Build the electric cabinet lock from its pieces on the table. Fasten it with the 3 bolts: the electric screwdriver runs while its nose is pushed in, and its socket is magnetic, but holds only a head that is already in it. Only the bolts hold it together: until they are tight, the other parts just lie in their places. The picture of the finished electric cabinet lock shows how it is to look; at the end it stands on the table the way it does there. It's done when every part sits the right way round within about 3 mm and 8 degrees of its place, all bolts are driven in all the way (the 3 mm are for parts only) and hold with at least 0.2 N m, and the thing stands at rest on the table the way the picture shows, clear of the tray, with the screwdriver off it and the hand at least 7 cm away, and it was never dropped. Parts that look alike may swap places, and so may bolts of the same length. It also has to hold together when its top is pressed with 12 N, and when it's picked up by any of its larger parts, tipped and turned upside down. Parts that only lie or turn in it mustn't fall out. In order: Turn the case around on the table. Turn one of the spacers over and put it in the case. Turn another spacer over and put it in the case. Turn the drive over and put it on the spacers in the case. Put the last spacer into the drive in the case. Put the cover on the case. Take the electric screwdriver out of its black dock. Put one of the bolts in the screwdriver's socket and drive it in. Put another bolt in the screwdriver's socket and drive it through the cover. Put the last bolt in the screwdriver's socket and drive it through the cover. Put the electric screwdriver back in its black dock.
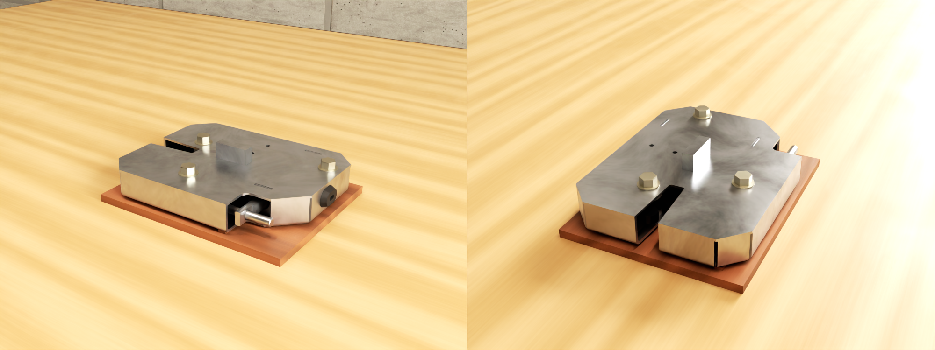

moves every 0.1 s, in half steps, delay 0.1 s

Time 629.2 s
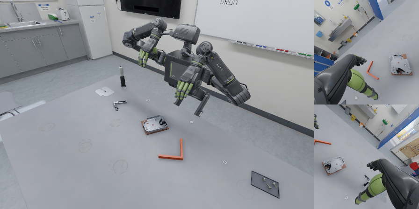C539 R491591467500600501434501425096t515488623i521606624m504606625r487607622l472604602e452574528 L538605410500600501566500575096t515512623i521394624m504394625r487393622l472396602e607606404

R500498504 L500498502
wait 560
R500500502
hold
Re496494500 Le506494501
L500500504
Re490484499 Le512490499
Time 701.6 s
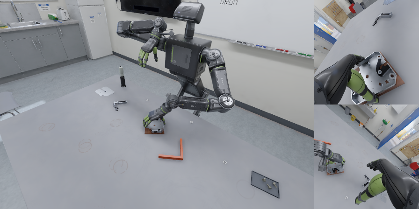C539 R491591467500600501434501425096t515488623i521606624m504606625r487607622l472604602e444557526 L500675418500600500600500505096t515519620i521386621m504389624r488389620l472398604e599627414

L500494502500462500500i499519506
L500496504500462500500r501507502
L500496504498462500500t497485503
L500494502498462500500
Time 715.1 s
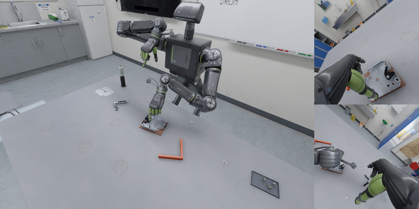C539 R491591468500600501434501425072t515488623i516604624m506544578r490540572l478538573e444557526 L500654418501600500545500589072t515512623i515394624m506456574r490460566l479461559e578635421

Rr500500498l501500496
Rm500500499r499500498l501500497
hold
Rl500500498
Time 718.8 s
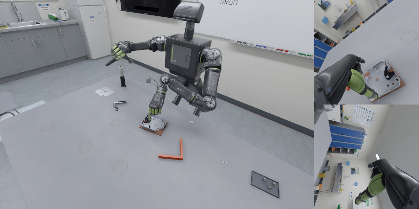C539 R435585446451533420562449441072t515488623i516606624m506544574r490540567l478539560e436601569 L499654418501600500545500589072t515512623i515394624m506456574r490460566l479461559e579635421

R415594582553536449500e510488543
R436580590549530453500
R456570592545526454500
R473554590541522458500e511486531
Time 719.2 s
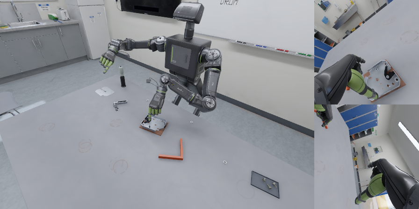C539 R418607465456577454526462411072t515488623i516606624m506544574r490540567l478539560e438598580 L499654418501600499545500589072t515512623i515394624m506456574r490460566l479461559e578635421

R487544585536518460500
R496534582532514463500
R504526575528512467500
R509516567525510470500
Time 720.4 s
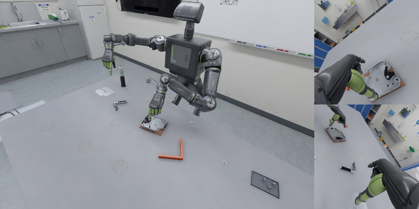C539 R419621501501600500499500400072t515488623i516606624m506544574r490540567l478539560e443591593 L499654418501600500545500589072t515512623i515394624m506456574r490460566l479461559e579635421

hold
R502496500
hold
hold
hold
hold
hold
hold
R504498500
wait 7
L506490499t500485501i500511502
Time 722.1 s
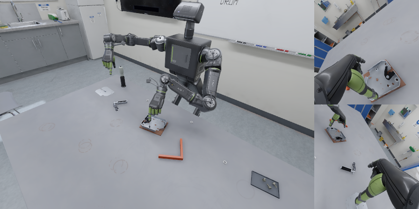C539 R419621501501600500499500400072t515488623i516606624m506544574r490540567l478539560e443591593 L499654418501600500545500589072t515512623i515394624m506456574r490460566l479461559e579635421

L513474495t500483499
L532474481500502500500t500485496i500513501
L560492462500504500500t500489490i500511493e567488477
L580508446500506500500t500489485i500511489
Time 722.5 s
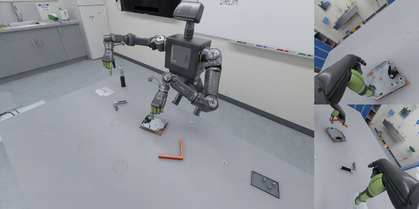C539 R419621501501600500499500400072t515488623i516606624m506544574r490540567l478539560e443591593 L504650415501600499546500589047t516494621i515408626m506456574r490460566l479461559e581634420

L589510439500506502500t501489487i501511483
L591510437500506502500t501487492i501510488
L593510439500506500500t501490497i501510493
L591512441500506500500t500495499i501510498
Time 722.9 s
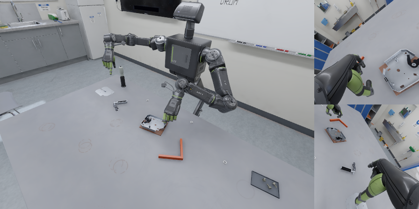C539 R419621501501600500499500400072t515488623i516606624m506544574r490540567l478539560e443592593 L523653402500600499550501587025t517479607i516424608m506456574r490460566l479461559e605631417

L587514439500506500500i501505500
L589514437500506500500t500501500i501504500e605438513
Re498506496 L593512435500506502500i500502500
L593510435500506502500t501497500
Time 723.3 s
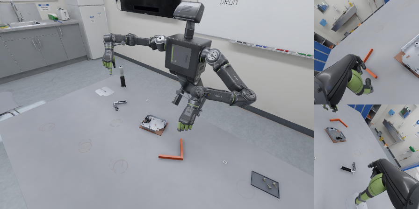C539 R419621501501600500499500400072t515488623i516606624m506544574r490540567l478539560e443591593 L543656389500600499554501584018t517477607i517431608m506456574r490460566l479461559e629620419

L589510437500506500500t500497499i500504499r500500499
L585508440500506500500t500492497i501508497m500500497r500500497l500500497
L586510443500506502500t501490496i502511495l501500497
L589510441498506502500t500501501i499497501m500500501r500500501l500500501
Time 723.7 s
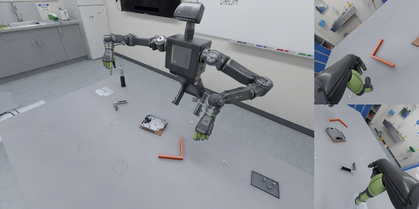C539 R419621501501600500499500400072t515488623i516606624m506544574r490540567l478539560e443592592 L562659375499600499558501582010t517471605i518437606m506456572r490460565l478461558e646603423

L587510439498506500500i499493503m500500502r500500502l500500502
L585514436500506500500
L583516434500506502500m500500501
L581528440500506502500
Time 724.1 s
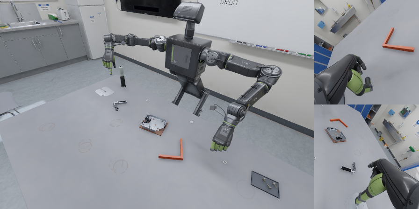C539 R419621501501600500499500400072t515488623i516606624m506544574r490540567l478539560e443592592 L581662362499600499562502579014t517473606i517433608m506456574r490460566l478461559e652588426

L576542449498506500500
L556552468498504500500
L530550485
L512544499500502500500
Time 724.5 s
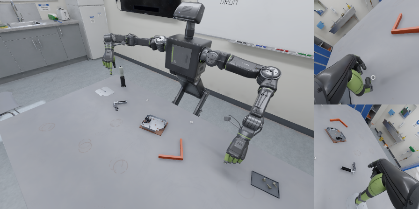C539 R420620501500600500499500400072t515488623i516606624m506544574r490540567l478539560e443592592 L595671352498600498564503577014t517474606i517432608m506457574r490460566l478461559e652590426

L504536502
L502524502
hold
hold
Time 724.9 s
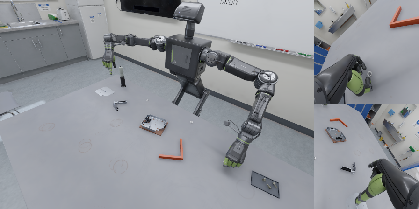C539 R420621501500600500499500400072t515488623i516606624m506544574r490540567l478539560e443592592 L596679352498600498565503576014t517474606i517432608m506457574r490460566l478461559e651596426

hold
hold
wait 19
L498504502
L498510504
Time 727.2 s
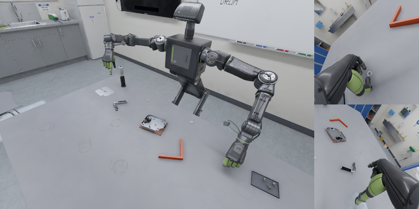C539 R420621501500600500499500400072t515488623i516606624m506544574r490540567l478539560e443592592 L596678352498600498565503576014t517474606i517432608m506457574r490460566l478461559e651596426

L498512504
L500512502498502498500
L500512502
L500510502500500500500
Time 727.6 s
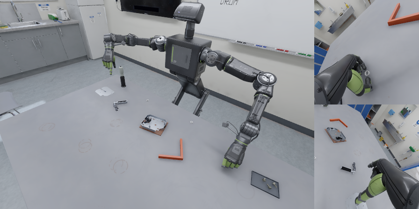C539 R420621501500600500499500400072t515488623i516606624m506544574r490540567l478539560e443592592 L596682352499600498565503576014t517474606i517432608m506457574r490460566l478461559e650598426

L500508502
L500506502
L500504502
Lt501497500i500503500
Lt500493500
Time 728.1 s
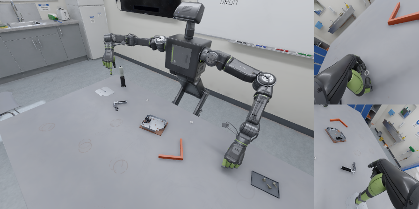C539 R420621501500600500499500400072t515488623i516606624m506544574r490540567l478539560e443592592 L596682352498600498565503576014t517474606i517432608m506457574r490460566l478461559e650599426

L500502502t500497499i500503499m500500499r500499499
Lt501496499i501504498m500500497r500500497l501500497
Lt501496499i501505498
Lm500500497r500500497
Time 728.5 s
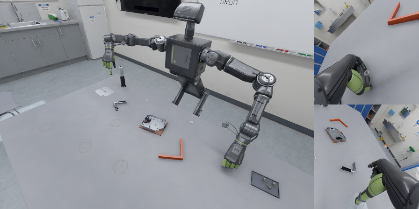C539 R420621501500600500499500400072t515488623i516606624m506544574r490540567l478539560e443592592 L596682352498600498565503576008t517469605i518436607m506457573r490460565l478461559e650599426

L500500502t500497499i500504499m500500497r500500497l501499498
Lt500497499m500500497l501499498
L500502500i500504499m500500497r500500497l500500498
Lt501496500m500500497l500500498
Li501504500m500500497r500499497l500500498
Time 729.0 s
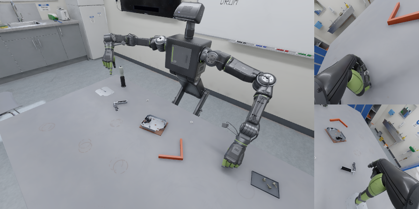C539 R419620501500600500499500400072t515488623i516606624m506544574r490540567l478539560e443592592 L596682353498600498565503576004t517466604i518439606m506457568r490460561l479460555e650599426

Lt501496499i501505499m500500497l500499498
Lt501495499m500500497r500499498l500499498
Lm500499498r500499498
L500502502l500499499
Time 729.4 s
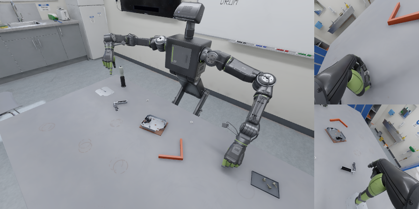C539 R420620501500600500499500400072t515488623i516606624m506544574r490540567l478539560e443592592 L596682352498600498565503576003t518466605i519440607m506456564r490459558l478459552e650599426

Lm500499499r500499499
Lr499498499
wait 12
Li501505498
hold
hold
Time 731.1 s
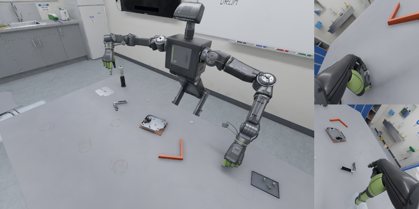C539 R420620501500600500499500400072t515488623i516606624m506544574r490540567l478539560e443592592 L596682352498600498565503576004t518466605i519440607m506455563r490457556l478458551e650599426

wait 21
R502498498t500509502i500491502 L500498502
R511498491496502498500t500512501i500489501 L500488502
R520498484490502497500t500512501i500487501 L502476502
R526496479484502496500t500509498i500489493 L500466500504500500500i500506498
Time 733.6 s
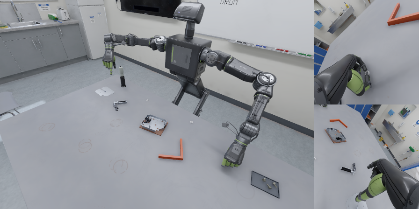C539 R421620500501600499498499400061t515495625i516597626m506544574r490540567l478539560e443592592 L596681353498600498565503576004t518466606i519440607m506455563r490457556l478458551e650598426

R533494473481502494500t500510492i500487486 L500454500512500503500t500494498
R535494469479504492500t500512485i500488483 L496432502521502508500
R536494467479504492500t501511484i501490488 L487414507529502511500t501494497
R540494468479504494500t501511489i501490495 L472412517535502512500
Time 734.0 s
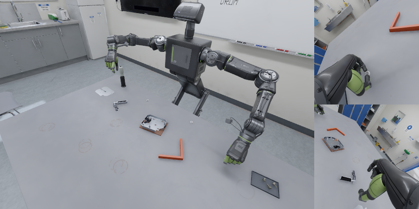C539 R427620493505599485496486401037t515510617i516580612m506544574r490540567l478539560e444592595 L595671353495600507565498576004t517466607i518440607m506455563r490457556l478458551e651594426

R539496470479504494500t501512495i501490499 L455424530537502512500
R537498470479502492500i501495500 L439440544537504512500
R535498469479502492500t500503499i500497500 L430456553535504510500t500494497
R537498470477504494500t500499500 L424468556535502510500
